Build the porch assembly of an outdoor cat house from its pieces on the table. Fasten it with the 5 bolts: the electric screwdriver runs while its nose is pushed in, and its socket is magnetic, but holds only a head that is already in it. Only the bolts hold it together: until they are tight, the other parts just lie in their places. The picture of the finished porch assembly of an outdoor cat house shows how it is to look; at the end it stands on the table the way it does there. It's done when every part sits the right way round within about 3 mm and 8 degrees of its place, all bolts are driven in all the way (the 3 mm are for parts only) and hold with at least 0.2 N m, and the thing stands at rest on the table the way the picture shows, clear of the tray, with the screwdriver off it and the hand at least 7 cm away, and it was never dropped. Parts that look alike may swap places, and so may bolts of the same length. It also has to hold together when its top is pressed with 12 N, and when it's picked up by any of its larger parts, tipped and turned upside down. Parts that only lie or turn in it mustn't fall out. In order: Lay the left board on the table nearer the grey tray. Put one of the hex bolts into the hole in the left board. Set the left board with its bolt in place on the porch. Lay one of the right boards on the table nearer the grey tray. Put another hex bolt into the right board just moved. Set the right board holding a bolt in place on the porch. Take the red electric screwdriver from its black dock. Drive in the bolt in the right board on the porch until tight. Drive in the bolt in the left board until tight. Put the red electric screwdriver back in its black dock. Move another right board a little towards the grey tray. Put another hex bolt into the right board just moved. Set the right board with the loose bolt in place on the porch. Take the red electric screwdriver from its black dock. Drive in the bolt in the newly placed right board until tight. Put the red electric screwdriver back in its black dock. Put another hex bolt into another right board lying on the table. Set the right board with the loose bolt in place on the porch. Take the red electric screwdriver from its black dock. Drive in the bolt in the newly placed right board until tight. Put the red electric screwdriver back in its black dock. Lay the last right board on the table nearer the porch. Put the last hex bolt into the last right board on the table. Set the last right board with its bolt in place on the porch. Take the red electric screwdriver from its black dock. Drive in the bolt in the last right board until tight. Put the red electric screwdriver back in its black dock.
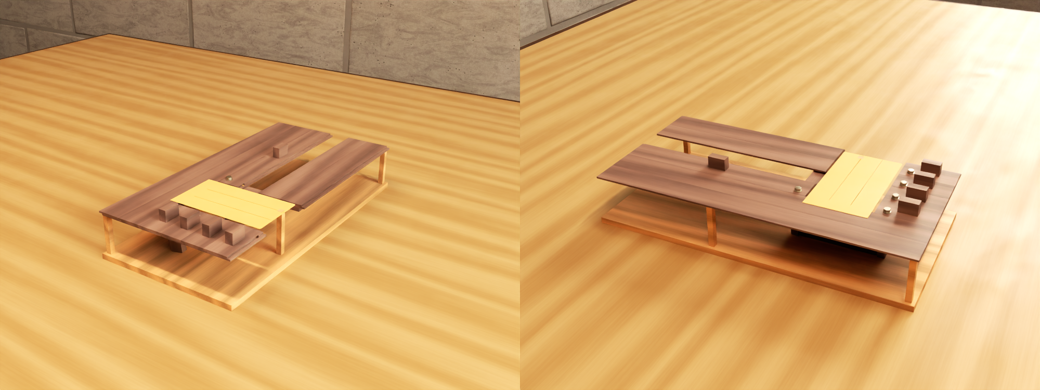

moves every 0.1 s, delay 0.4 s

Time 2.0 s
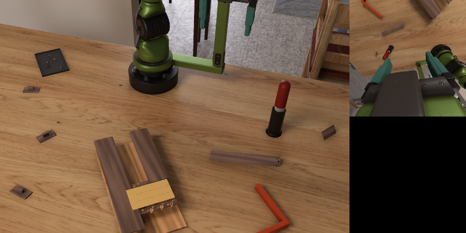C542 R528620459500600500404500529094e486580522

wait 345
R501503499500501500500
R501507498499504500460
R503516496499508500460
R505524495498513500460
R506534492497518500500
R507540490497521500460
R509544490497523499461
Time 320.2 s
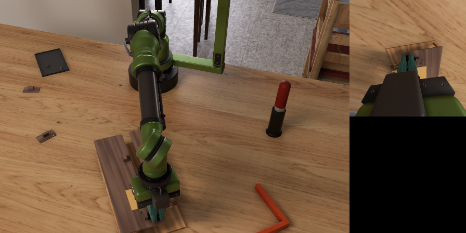C542 R488698384500600500407500464007e480626460

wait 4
R500502500500500500515
R500502500500500500508
hold
hold
R500499500
R500498500
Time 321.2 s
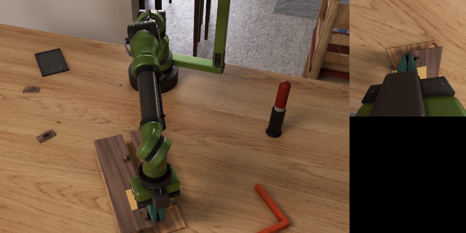C542 R488698384500600500406500465008e480626460

R500495500
R500492500
R501489500
R502487501
R504486505500500500540
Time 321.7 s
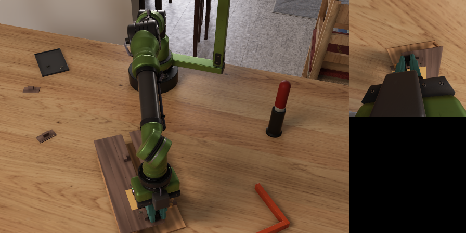C542 R488698384500600500407500464015e480626460

R510484510500499500540
R518482516500498500540
R525479523500497500540
R529478529500496500540
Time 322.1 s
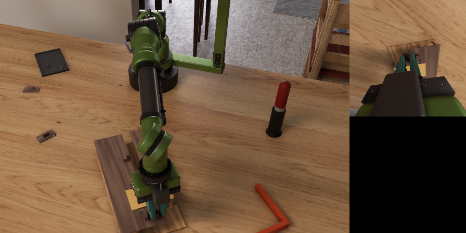C542 R489693384500600500407500465015e480623461

R532478532501495500531
R533479532501495500500
R534480532500496500500
R534482533500496500500
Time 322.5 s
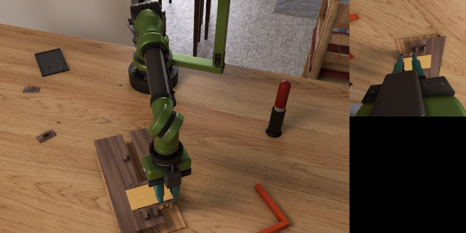C542 R497685393500600500408500461039e483610469

R533484534501495500500
R533485534501495500500
R534485533500496500500
R534485532500496500500
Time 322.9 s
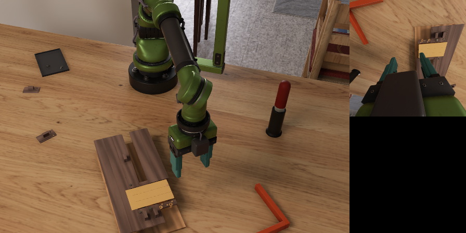C542 R510677405500600499410500456063e486602477

R534486533501495500500
R534487533501495500500
R534487533501496500500
R534486534500496500500
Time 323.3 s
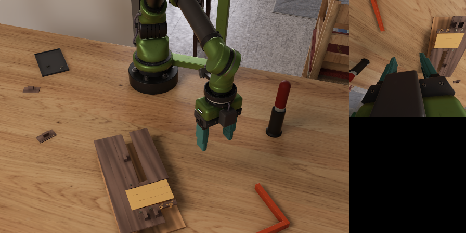C542 R526669421500600499414499449063e491593489

R534487534500496500500
R535489534500495500500
R535491534501495500500
R536493535501495500500
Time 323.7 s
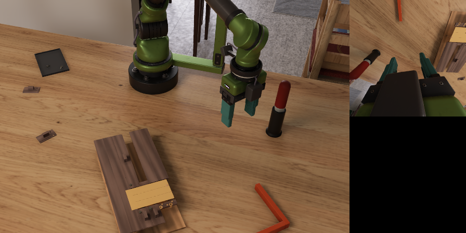C542 R541664436500600500417500444063e494589496

R536494535500495500500
R534497534500496500500
R530503529500496499500
R524509522500497499500
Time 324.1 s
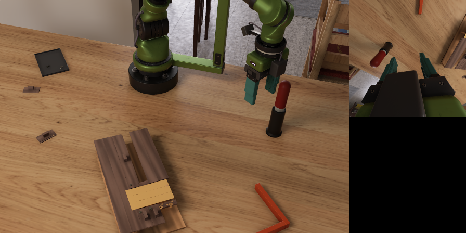C542 R554659449499600500421500439063e497588500

R516515515500498500500
R509518508e504504493
R504516503
R501510500
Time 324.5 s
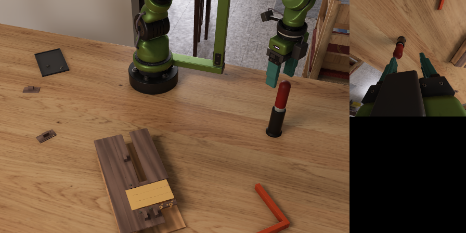C542 R569659464500600500426500433063e503589503

R500505500
hold
hold
hold
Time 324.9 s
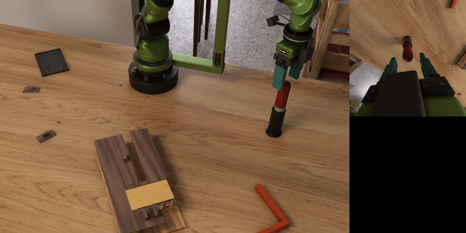C542 R573666467499600500426499432063e505590500

hold
hold
hold
hold
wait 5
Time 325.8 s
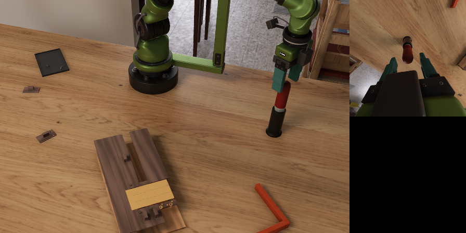C542 R573666467499600500426499432063e505591500

R500500500500499500491
R500504500
R500510500
R500517501
R500523501
R500525500
R500524500
R500518500
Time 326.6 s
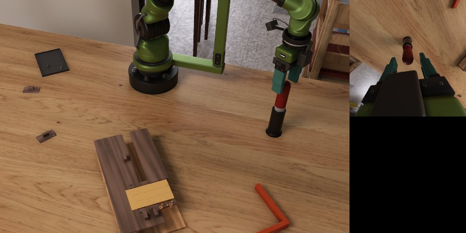C542 R573668467499600500427499432063e505591500

R500512500
R500507500
hold
hold
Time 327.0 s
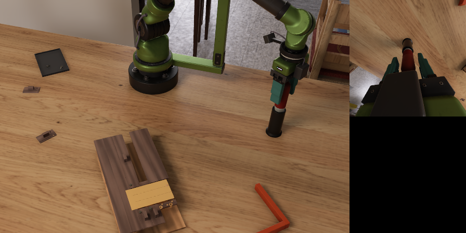C542 R573678467499600500427499432054e507593497

R500499499500500500460
R500499499500500500460
R500500500500500500460
hold
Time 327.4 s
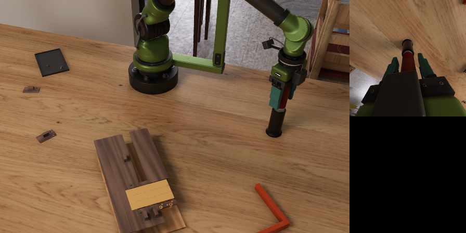C542 R573682467499600500427499432054e508594496

R500500500500500500460
R501500500500500500469
hold
hold
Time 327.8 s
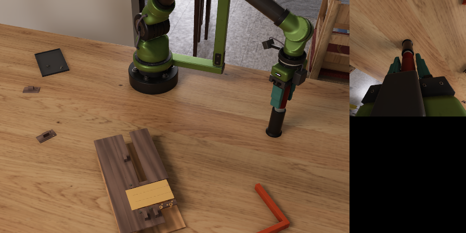C542 R573682467499600500427499432035e508594496

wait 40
R501499500
R501494500
R501487500
R500476500
R500467500
R500460500
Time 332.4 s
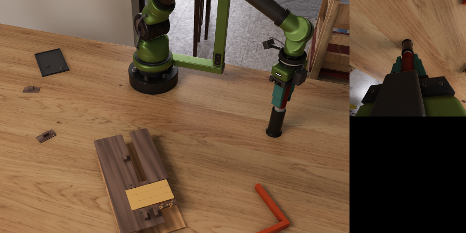C542 R573682467499600500427499432031e508594497

R500458499
R499458499
R497461497
R491468491
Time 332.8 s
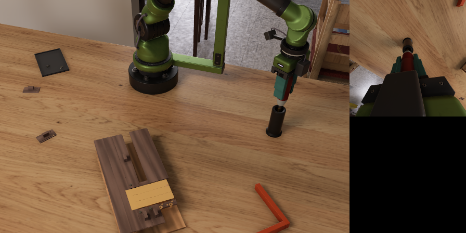C542 R573671467499600500427499432031e505591500

R483478483
R473489475
R466498470
R463503467
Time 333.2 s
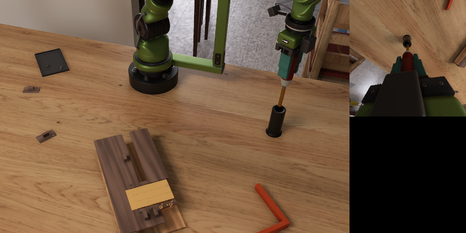C542 R572653466500600500427500432031e503589503

R462503466
R461504465
R461504465
R461505465
